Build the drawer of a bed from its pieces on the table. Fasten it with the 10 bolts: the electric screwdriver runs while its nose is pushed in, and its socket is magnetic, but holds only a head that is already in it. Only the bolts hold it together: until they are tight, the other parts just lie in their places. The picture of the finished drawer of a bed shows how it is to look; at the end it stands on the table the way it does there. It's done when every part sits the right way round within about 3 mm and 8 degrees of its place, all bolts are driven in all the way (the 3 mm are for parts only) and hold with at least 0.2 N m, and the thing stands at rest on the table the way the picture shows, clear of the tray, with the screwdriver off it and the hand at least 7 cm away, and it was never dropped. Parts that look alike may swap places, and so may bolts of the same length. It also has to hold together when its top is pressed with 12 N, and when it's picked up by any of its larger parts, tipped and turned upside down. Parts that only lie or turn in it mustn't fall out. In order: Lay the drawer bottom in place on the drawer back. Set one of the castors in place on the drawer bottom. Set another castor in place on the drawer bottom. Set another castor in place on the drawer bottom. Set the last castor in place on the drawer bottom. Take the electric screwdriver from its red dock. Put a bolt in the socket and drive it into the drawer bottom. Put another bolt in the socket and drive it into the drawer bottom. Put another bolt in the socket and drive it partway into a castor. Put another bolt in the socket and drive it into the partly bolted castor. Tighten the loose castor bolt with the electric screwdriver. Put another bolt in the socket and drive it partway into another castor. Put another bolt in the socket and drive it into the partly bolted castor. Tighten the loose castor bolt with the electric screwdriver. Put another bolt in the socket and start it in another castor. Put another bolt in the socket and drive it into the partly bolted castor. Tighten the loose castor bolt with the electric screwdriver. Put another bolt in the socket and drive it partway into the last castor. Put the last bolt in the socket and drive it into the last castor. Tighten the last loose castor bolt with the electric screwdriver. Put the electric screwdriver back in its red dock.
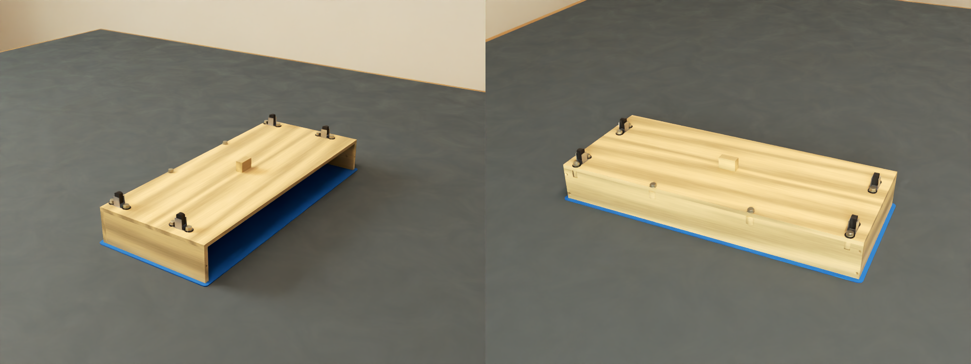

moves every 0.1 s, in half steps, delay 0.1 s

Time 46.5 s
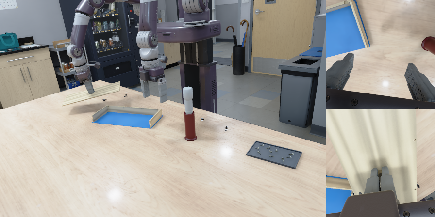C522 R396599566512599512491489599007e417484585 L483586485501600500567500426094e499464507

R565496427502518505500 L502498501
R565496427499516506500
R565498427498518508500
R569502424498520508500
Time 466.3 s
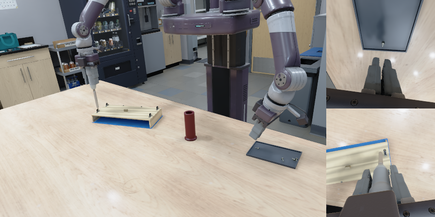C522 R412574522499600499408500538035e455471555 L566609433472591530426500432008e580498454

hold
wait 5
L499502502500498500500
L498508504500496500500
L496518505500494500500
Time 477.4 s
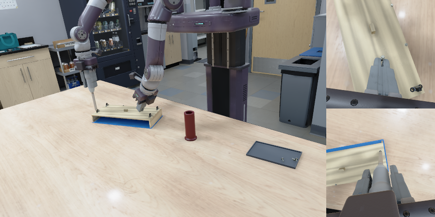C522 R409578524499600499408500538035e452475556 L463606510461581544574499567002e506493494

hold
R503500499
hold
R504498502
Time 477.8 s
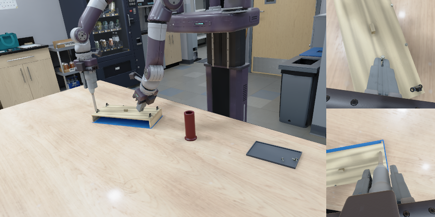C522 R409579524499600499408500538035e452476555 L463606510461581544574499567002e506493494

hold
R504498502
hold
R503500499
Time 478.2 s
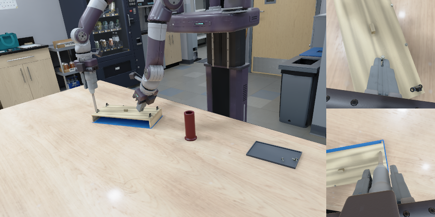C522 R409580524499600499408500538035e452476555 L463606510461581544574499567002e506493494

hold
R502496501
hold
hold
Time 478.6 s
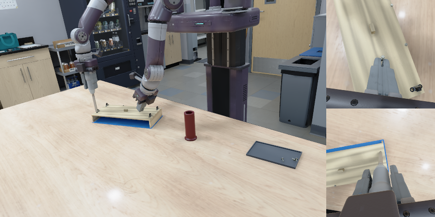C522 R409580524500600499408500538035e452476555 L463606510461581544574500567002e506493494

hold
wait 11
R504502500
R504508500
R503508499
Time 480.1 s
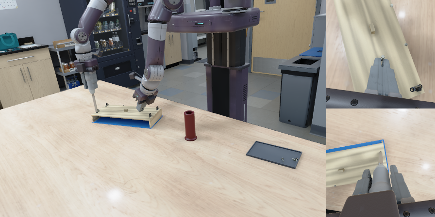C522 R409580524499600499408500538035e452476555 L463606510461581544574500567002e506493494

R503506499
hold
hold
hold
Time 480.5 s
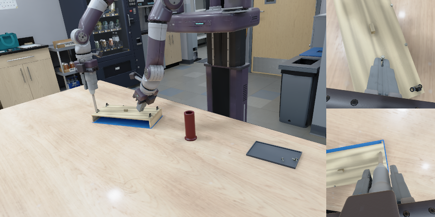C522 R409580524500600500408500538035e452477555 L463606510461581544574500567002e506494494

hold
hold
R504504502
hold
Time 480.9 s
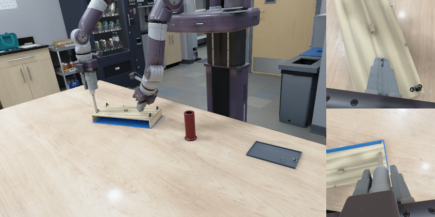C522 R409580524499600499408500538035e452477555 L463606510461581544574500567002e506494494

hold
R504504500
hold
hold
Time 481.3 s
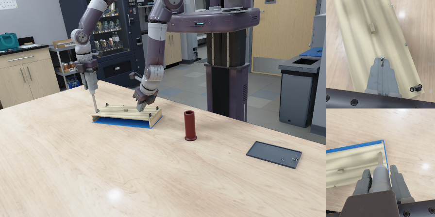C522 R409580524499600499408500538035e452477555 L463606510461581544574500567002e506494494

R504504502
hold
hold
hold
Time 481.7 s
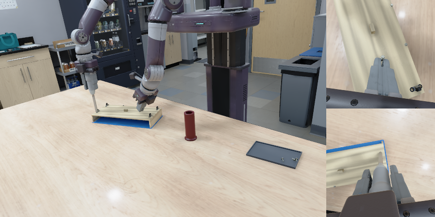C522 R409581524499600499408500538035e452477555 L463606510461581544574500567002e506494494

hold
hold
hold
hold
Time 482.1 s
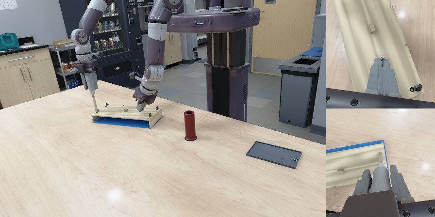C522 R409581524499600499408500538035e452477555 L463606510461581544574500567002e506494494

hold
R502502501
R502498501
hold
hold
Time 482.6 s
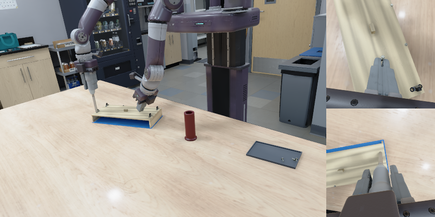C522 R409580524500600499408500538035e452477555 L463606510461581544574500567002e506494494

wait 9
R502502501
R502506501
hold
R503506499
hold
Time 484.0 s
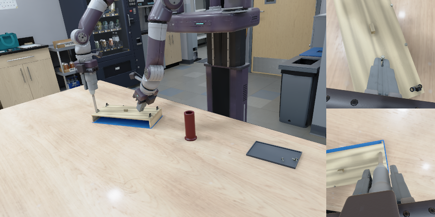C522 R409581524500600499408500538035e452478555 L463606510461581544574500567002e506493494

R502506501499502502500
R502508501
hold
hold
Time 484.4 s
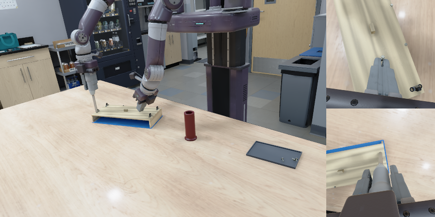C522 R409581524500600499408500539035e452478555 L463606510461581544574500567002e506494494

R502506501
R502508501
hold
hold
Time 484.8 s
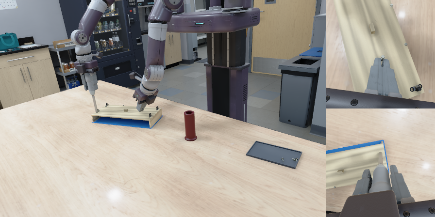C522 R409581524500600499408500539035e452478555 L463606510461581544574500567002e506494494

hold
R502508501
hold
R502508501499502502500
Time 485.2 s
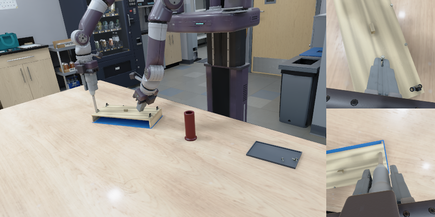C522 R409582524500600499408500539035e452479555 L463606510461581544574500567002e506494494

hold
hold
hold
hold
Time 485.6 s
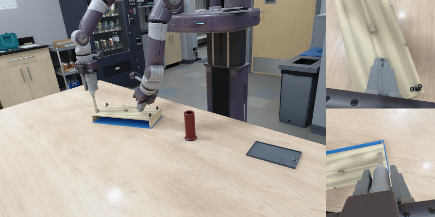C522 R409582524499600499408500540035e452479555 L463606510461581544574500567002e506494494

hold
R502496501500500500500
hold
R502502501499500502500
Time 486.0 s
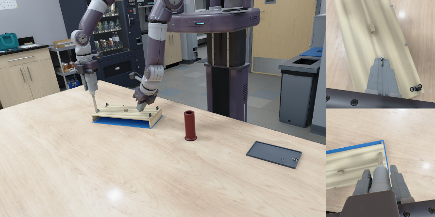C522 R409581524500600500408500539035e452478555 L463606510461581544574500567002e506494494

hold
hold
hold
R502504501
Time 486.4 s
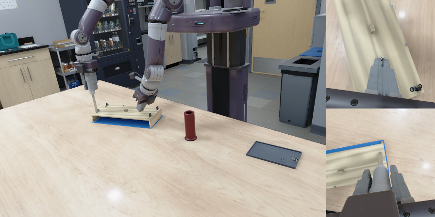C522 R409581524500600500408500539035e452478555 L463606510461581544574500567002e506493494

hold
hold
hold
hold
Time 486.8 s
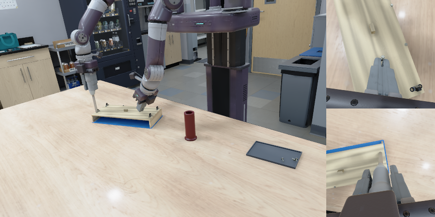C522 R409581524500600500408500539035e452478555 L463606510461581544574500567002e506494494

L502502501
L504512500
R502502501 L506516501
L506510501
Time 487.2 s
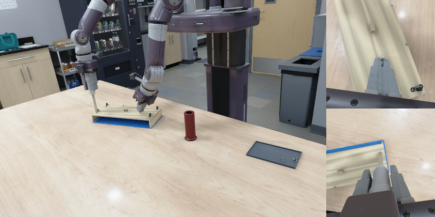C522 R409581524500600499408500539035e452478555 L463607510461581544575500567002e507495494

R502500501 L502504501
hold
R501498498
R501490498
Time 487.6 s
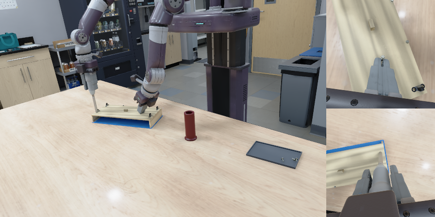C522 R409581524499600499408500539035e452478555 L464608510461581544574500567002e507496494

R501482498
R501474498
R503478499
hold
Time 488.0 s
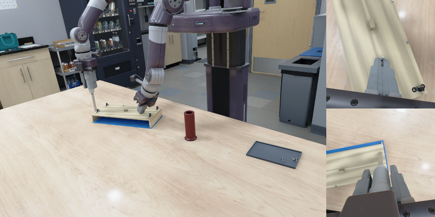C522 R409578523499600499408499539035e452475555 L463608510461581544574499567002e507496494

hold
hold
hold
R504496502
hold
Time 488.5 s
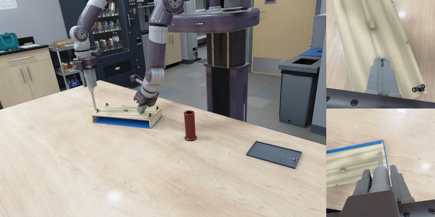C522 R409577523499600499408499539035e453475555 L463608510461581544574499567002e507496494

hold
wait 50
R507496503
R514494509
R519494511
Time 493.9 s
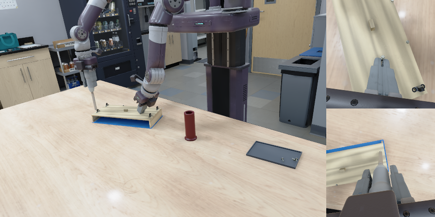C522 R409577524499600499408499539035e453474555 L463608510461581544574500567002e507496494

R521494512
R519496511
R514496507498500499500
hold
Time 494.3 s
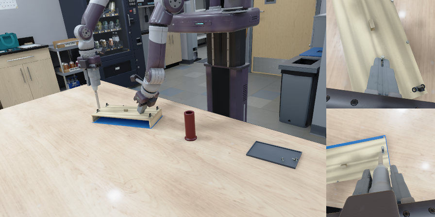C522 R413577526499600499408499539035e454471556 L463608510461581544574500567002e507496494

hold
hold
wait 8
R501496503
R497494505
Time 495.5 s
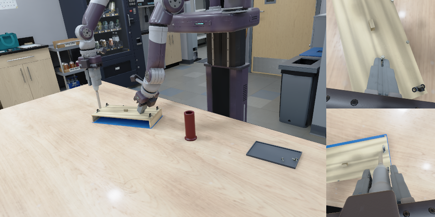C522 R413577526499600498408500539035e454470557 L463608510461581544574500567002e507496494

R494494508
R493494510
R493498510
R494502508
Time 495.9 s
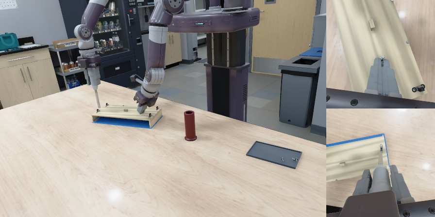C522 R412576528499600498408500539035e453470558 L463608510461581544574500567002e507496494

R497504505
R499504502
R501502498
R503502499
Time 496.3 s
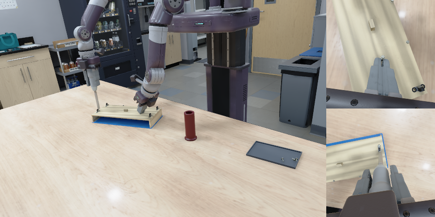C522 R411578529499600498408500539035e453472558 L463608510461581544574500567002e507496494

R503500499
R502498501
hold
hold
hold
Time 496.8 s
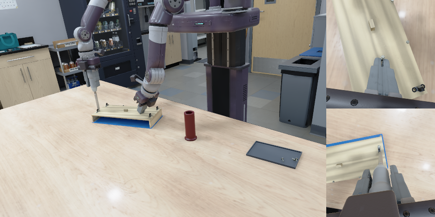C522 R411579529499600498408500539035e452472558 L463608510461581544574500567002e507496494

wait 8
R503496499
hold
R504496497
hold
hold
R503496499
hold
hold
hold
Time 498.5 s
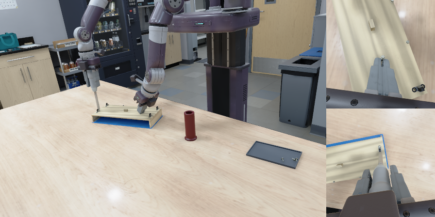C522 R411579528499600499408500539035e453473557 L463608510461581544574500567002e507496494

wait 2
R503498499
R503500499500482500500
R503500499499452502500
R504500500499432502500
R504500500499426502500
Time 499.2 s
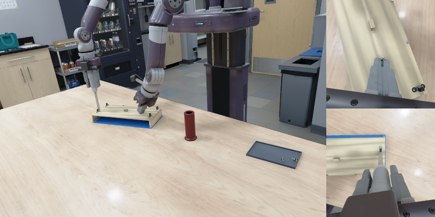C522 R411579528500600498401500516035e452473557 L463608510461581544574500567002e507496494

R504500500501424503500
R504500500501426503500
R504500500499426502500
R504498500499426502500
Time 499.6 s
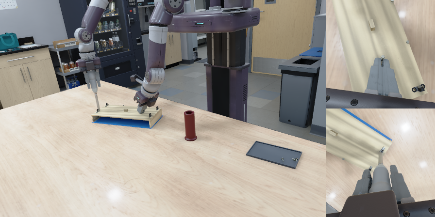C522 R411580528499600499409498459035e453473557 L463608510461581544574500567002e507496494

R504496500500442500500
R503498499498472499500
R503498499498494499500
hold
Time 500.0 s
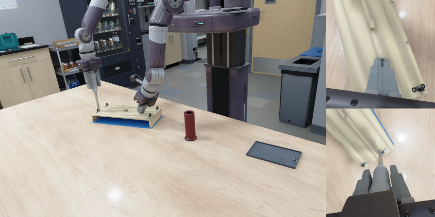C522 R412580528499600499428498431035e453473557 L463608510461581544574500567002e507496494

hold
hold
hold
hold
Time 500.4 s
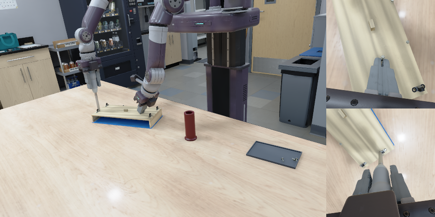C522 R412580528499600499427498431035e453473557 L463608510461581544574500567002e507496494

hold
hold
hold
hold
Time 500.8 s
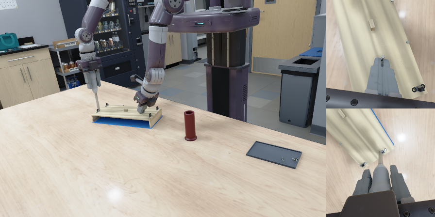C522 R412580528499600499427498432035e453473557 L463608510461581544574500567002e507496494

hold
R503500499
R503504499
R503506499498520499500
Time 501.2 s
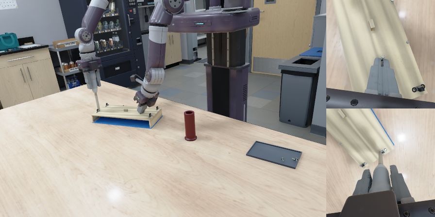C522 R412580528499600499427498432035e453473557 L463608510461581544574500567002e507496494

R502506501498550499500
R502506501498570499500
R502506501496576498500
R502506501496578498500
